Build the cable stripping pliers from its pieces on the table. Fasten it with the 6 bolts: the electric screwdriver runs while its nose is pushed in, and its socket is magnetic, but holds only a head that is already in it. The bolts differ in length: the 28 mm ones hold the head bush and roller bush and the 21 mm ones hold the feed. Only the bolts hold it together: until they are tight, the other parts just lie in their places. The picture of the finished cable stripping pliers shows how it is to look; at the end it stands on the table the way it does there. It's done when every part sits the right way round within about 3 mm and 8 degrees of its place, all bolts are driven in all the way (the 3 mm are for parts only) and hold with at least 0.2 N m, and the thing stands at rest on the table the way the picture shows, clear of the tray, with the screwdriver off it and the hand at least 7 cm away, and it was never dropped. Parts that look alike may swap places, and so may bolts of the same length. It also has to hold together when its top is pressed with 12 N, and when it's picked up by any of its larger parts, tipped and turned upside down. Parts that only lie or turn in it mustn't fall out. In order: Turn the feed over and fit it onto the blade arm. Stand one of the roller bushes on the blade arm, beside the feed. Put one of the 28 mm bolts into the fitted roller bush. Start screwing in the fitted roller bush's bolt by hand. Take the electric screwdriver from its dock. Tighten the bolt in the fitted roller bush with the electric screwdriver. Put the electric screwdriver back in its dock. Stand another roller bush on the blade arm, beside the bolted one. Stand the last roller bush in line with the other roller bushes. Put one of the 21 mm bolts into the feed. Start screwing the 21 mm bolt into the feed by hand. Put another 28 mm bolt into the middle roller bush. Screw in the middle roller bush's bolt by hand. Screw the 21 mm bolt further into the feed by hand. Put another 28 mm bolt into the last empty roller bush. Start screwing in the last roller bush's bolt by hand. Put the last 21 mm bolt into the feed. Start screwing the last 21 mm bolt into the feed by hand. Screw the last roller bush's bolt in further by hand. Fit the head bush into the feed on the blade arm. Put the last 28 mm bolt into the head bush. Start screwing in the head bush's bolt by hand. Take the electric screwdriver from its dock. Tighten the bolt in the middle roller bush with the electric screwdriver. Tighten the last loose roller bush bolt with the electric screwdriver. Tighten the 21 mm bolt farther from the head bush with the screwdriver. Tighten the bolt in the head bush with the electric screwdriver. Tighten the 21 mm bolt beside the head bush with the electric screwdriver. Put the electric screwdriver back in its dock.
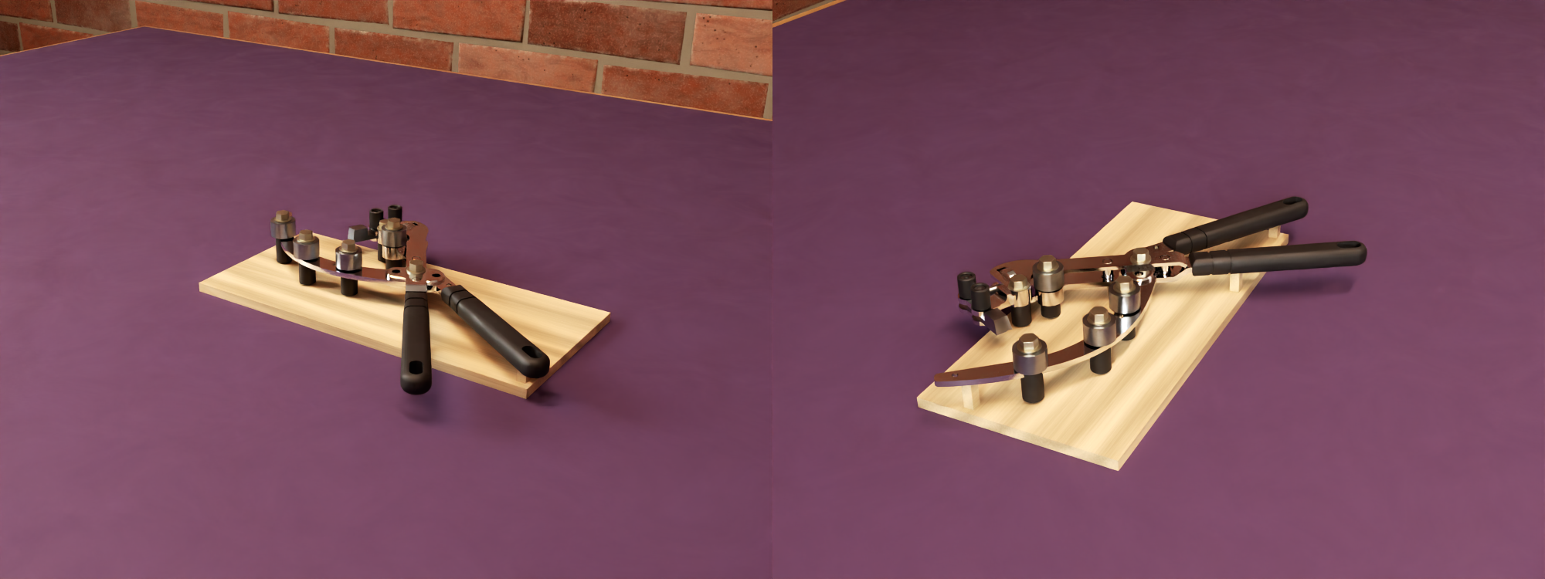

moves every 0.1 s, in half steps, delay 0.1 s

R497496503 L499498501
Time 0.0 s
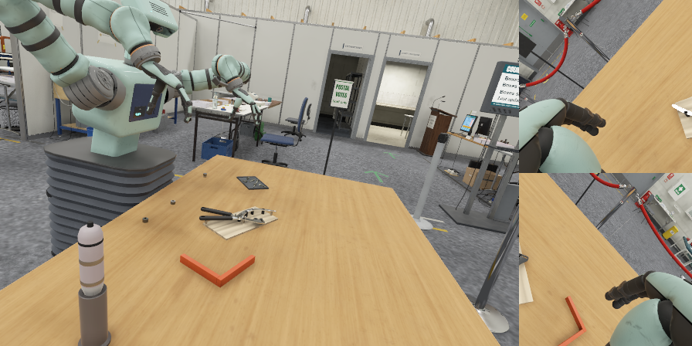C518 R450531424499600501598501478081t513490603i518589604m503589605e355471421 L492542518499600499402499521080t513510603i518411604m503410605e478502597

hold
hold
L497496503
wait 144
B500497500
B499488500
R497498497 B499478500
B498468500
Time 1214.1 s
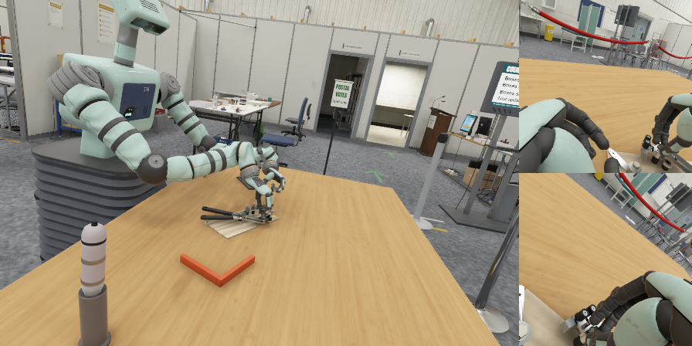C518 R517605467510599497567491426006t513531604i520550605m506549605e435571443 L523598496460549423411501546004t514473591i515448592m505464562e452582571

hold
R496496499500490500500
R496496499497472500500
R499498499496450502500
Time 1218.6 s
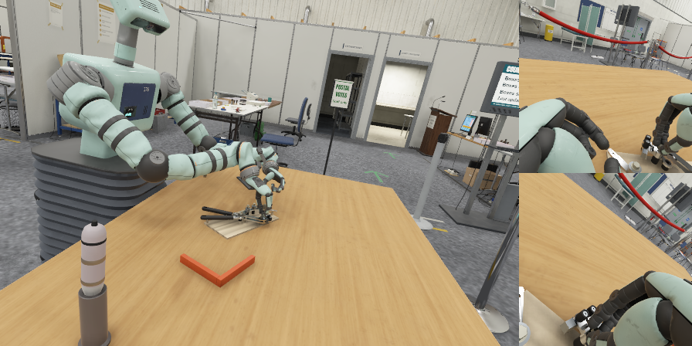C518 R517605467510599497567491426002t513532604i520546605m506548605e437569441 L523598496460549423411501546004t514473591i515448592m505464562e452582571

Rt500501500i500499500
Rt500499500i500501500m500501500
hold
R497498500t500498500i500502500m500502500
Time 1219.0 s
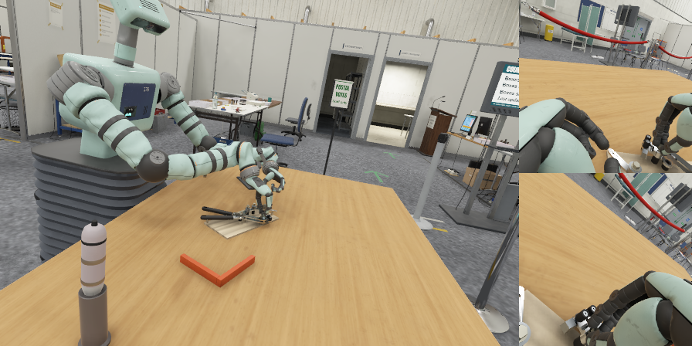C518 R517605467510599497567491426003t512531604i520546605m506548605e437569441 L523598496460549423411501546004t514473591i515448592m505464562e452582571

Rt500497500i500503500m500503500
Rt500497500i500503500m500504500
Ri500503500
Ri500503500
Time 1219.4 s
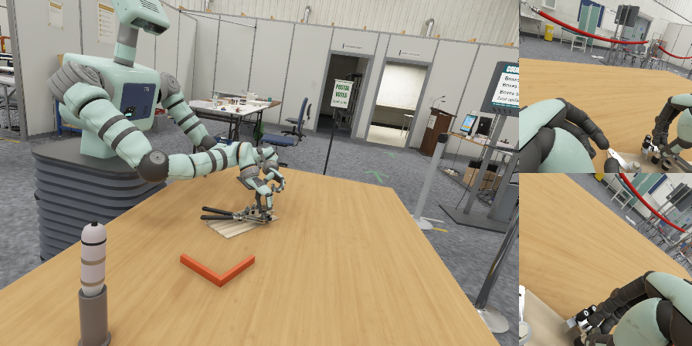C518 R517605467510599497567491426009t512529604i520549605m506551605e437569441 L523598496460549423411501546004t514473591i515448592m505464562e452582571

R497496500497488500500t500499500
R499496499496468502500t500499500i500502500
R499496499494444503500
R497496497493422505500t500499500e489468421
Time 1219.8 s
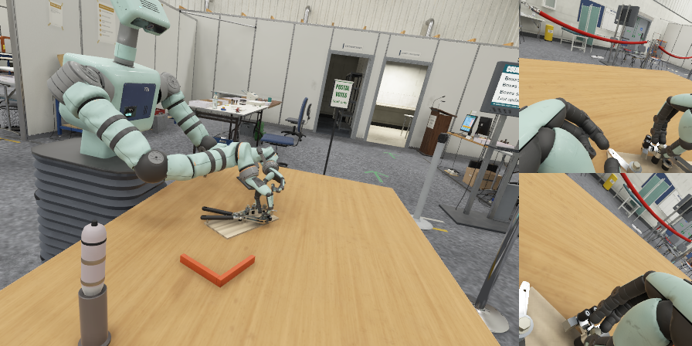C518 R517605467510599496575490435012t512528604i520551605m506552605e436568437 L523598496460549423411501546004t514473591i515448592m505464562e452582571

R497496497493410505500
R496498499492406506500
R496496499492404506500
R497496497493404505500
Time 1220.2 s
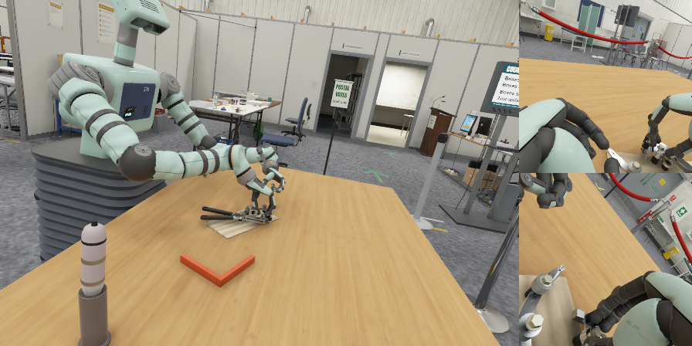C518 R517605467508600495600492504013t512527604i520552605m506552605e433558418 L523598496460549423411501546004t514473591i515448592m505464562e452582571

R499496499493406505500
R500494500493406505500
R501492499493406505500
R501492499493406505500
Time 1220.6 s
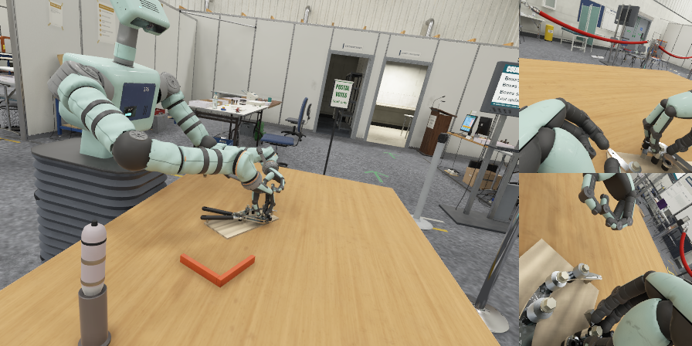C518 R518605466508599494573498569013t512527604i520552605m506552605e435551416 L523598496460549423411501546004t514473591i515448592m505464562e452582571

R499492501494418503500
R499494504497438503500
R497496503497462503500
hold
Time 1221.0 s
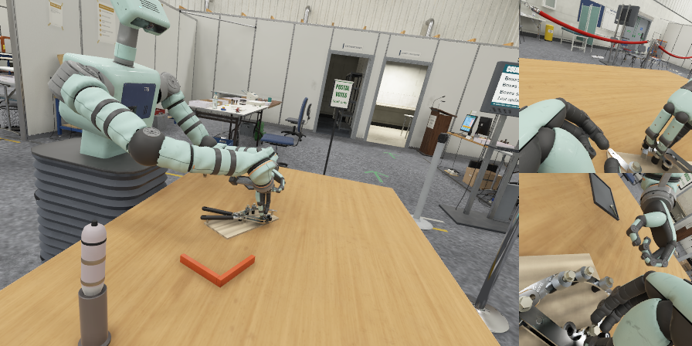C518 R518605467509599495529502596013t512527604i520552605m506552605e440551424 L523598496460549423411501546004t514473591i515448592m505464562e452582571

hold
R497496500500500500500t500499500
Rt500504500i500495500m500496500
hold
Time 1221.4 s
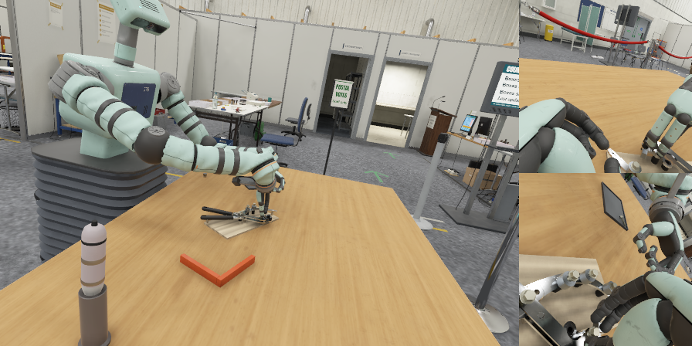C518 R518605467509599495522503597013t512527604i520552605m506552605e441550426 L523598496460549423411501546004t514473591i515448592m505464562e452582571

Ri500495500m500496500
Rt501500500i500499500m499500500
Rt501503499i500498499m500499499
hold
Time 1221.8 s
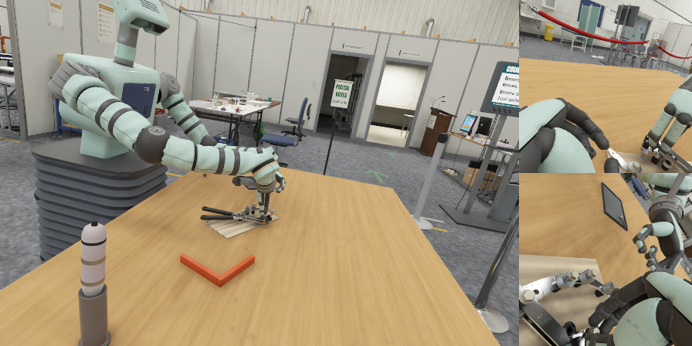C518 R518605467509599495522503597006t512530604i520548606m505549605e441550426 L523598496460549423411501546004t514473591i515448592m505464562e452582571

R497496500500512500500
R497496500501532499500
R497496500506556497500
R497496500507578495500
